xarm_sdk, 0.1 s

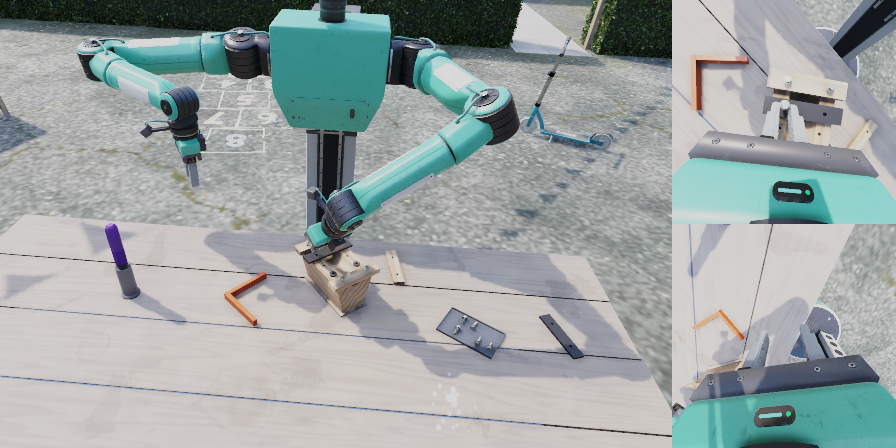R 361 -344 1013, 0 1 -100, -87 -50 0, 46. L 494 12 912, -40 -32 -86, -63 78 0, 14. Base. Camera 1412 95 1659, -81 -4 -59, -7 100 4
right.set_servo_cartesian([361.3, -344.4, 1013.1, -179.8, 0.2, -59.9])
right.set_gripper_position(356)
left.set_servo_cartesian([494.4, 12.5, 911.7, 179.9, -31.1, -141.2])
left.set_gripper_position(104)
base.move(0.0, 0.0, 0.0)

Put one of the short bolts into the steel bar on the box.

right.set_servo_cartesian([361.3, -344.3, 1013.2, -179.8, 0.2, -59.9])
left.set_servo_cartesian([494.8, 13.5, 907.4, 179.9, -31.1, -141.2])
left.set_gripper_position(3)
